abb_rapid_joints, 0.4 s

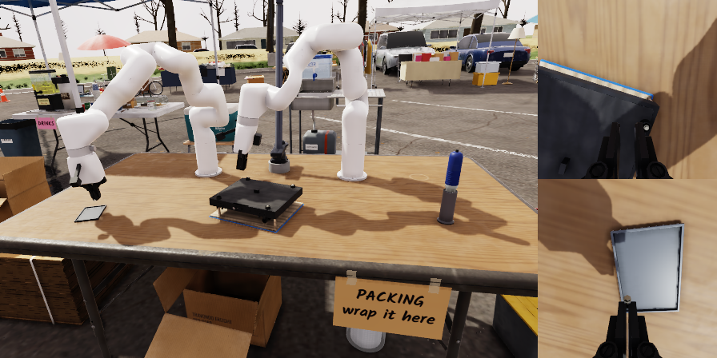R joints 5 27 -41 115 26 51 -66, 488 -598 73, -3 7 -100, 26 -96 -8, 2. L joints 99 6 -45 129 19 38 131, 330 -83 147, -1 -21 -98, -100 0 1, 14. Camera 1441 247 524, -91 -19 -36, -19 98 -5
T_ROB_R: MoveAbsJ [4.7,27.5,-40.8,114.6,26.3,50.8,-66.1], vmax, fine, tool0;
T_ROB_R: g_MoveTo 1.7;
T_ROB_L: MoveAbsJ [98.9,6.3,-44.7,128.7,19.3,38.5,130.5], vmax, fine, tool0;
T_ROB_L: g_MoveTo 14.0;

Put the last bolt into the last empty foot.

T_ROB_R: MoveAbsJ [2.1,17.5,-34.7,118.9,29.7,63.2,-81.3], vmax, fine, tool0;
T_ROB_R: g_MoveTo 0.0;
T_ROB_L: MoveAbsJ [90.7,13.6,-45.2,112.2,23.1,51.8,123.7], vmax, fine, tool0;
